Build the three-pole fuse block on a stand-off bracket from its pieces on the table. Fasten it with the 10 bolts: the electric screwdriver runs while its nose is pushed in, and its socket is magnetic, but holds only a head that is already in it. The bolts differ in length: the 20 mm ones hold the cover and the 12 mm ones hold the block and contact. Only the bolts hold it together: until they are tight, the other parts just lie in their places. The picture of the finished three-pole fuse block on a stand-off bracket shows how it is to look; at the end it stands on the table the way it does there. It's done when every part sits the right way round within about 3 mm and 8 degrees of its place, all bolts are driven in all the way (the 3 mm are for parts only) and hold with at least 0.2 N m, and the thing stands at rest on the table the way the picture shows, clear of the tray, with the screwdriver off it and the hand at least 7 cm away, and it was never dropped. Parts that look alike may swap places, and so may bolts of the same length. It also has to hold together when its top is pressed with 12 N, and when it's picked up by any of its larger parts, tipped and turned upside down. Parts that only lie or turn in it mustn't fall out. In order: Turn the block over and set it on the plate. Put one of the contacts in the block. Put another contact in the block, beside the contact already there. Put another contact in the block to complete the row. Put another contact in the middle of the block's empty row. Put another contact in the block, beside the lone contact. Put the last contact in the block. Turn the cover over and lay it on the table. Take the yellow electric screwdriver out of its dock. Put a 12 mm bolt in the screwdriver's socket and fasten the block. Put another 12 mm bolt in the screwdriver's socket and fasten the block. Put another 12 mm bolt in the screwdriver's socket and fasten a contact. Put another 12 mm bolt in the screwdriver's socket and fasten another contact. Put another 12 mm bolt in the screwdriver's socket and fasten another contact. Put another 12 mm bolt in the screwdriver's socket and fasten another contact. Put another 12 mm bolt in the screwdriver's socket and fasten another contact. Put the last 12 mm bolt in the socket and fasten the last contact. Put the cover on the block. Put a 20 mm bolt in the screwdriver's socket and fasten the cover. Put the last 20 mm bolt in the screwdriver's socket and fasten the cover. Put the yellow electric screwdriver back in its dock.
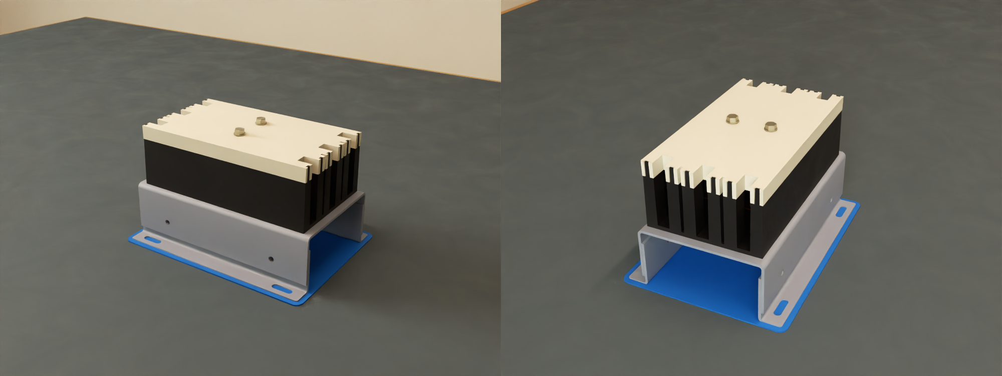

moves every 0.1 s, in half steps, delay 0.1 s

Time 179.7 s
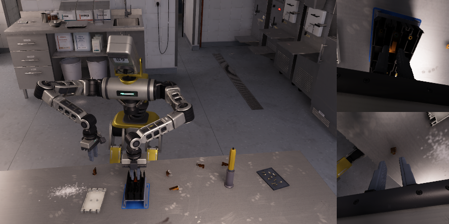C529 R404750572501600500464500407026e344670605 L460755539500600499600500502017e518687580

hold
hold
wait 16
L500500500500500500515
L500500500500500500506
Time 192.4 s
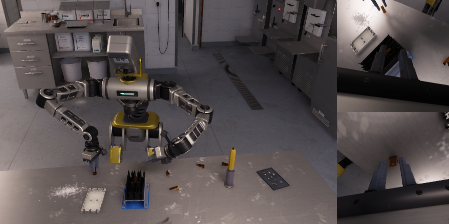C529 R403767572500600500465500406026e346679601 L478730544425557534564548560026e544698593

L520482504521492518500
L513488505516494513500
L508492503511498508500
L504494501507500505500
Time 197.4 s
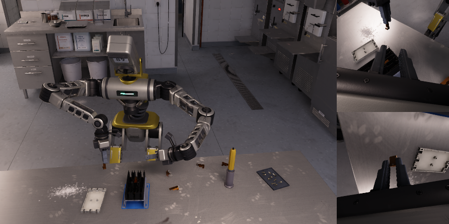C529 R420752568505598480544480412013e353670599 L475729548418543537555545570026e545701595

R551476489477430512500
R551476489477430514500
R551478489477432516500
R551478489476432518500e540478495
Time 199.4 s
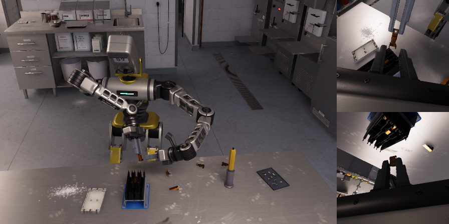C529 R463731557522573435556545570013e391651599 L475729548418543537555545570026e545701595

hold
hold
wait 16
L493504503502500500500
L480514511
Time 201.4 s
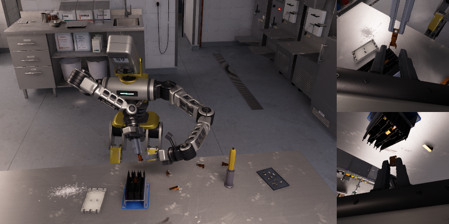C529 R463731557522573435555545570013e391651599 L474729548417542537555545570026e545701595

L471520515502502500500
L473518513
L478514510
L484510507
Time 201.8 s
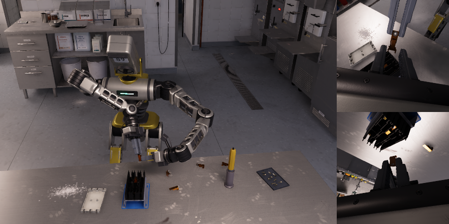C529 R463731557522573435555545570013e391651599 L469733551418542538556545570026e544703595

L489506504
L493502503
L496500501
hold
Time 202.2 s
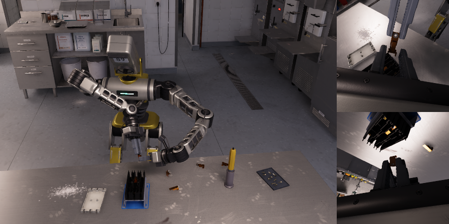C529 R463731557522573435555545570013e391651599 L467734552418542538556545570026e544704595

L500500500
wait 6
L500500500500500500493
hold
L500500500500500500493
hold
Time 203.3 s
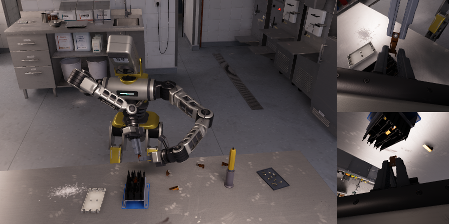C529 R463731557522573436555545570013e391652599 L467734552418542538555545570017e544704595

hold
hold
L500500500500500500493
hold
hold
hold
R500500500500500500516
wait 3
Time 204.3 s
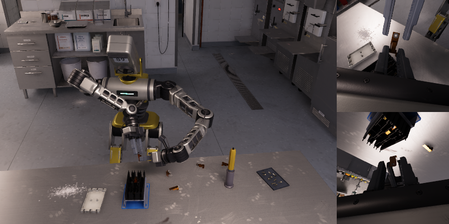C529 R463731557522573435555545570029e391652599 L467734552418542538555545570017e544704595

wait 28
R495484513 L505498495494500497500
R488464532 L511496486485502493500
R468462553 L500502480468506484500
R447474566 L478512478452510475500
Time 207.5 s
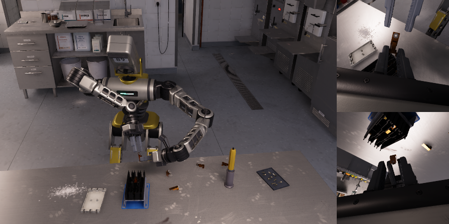C529 R461726561522573435555545570029e387647602 L468734550420548536558548566017e544701594

R435488567 L464518477445516468500
R433496565 L464518477443518465500
R441500556 L466518477445522466500
R451498546e465484524 L466516477448522464500e467458478
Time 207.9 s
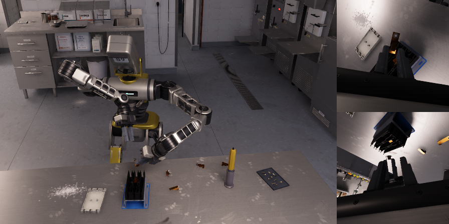C529 R447724576522573435555545570029e375642607 L461738545438576519576553537017e539695590

R463500534 L469516478454522463500
R473502524 L473516479459520466500
R483502513 L481522484472516475500
L487528492483512485500
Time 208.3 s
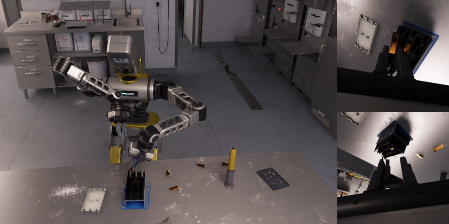C529 R440724582522573435555545570029e371640610 L455741540461592500592539507017e531688585

L494530497491506492500
L498528500
L500518502
L500508502
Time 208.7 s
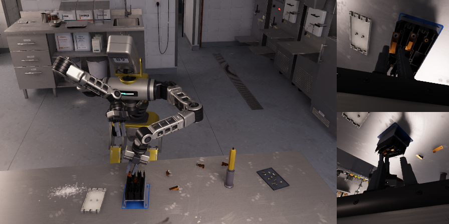C529 R440724582522573435555545570029e371640610 L453747540466594496594534502017e530689585

hold
hold
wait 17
L500502498
L502506498
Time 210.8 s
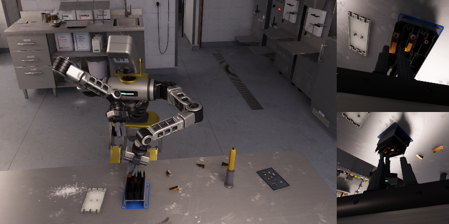C529 R440724582522573435555545570029e371640610 L453748540466594496594534502017e530690585

L502510498502500502500
L502510500
L500506500
L500504500
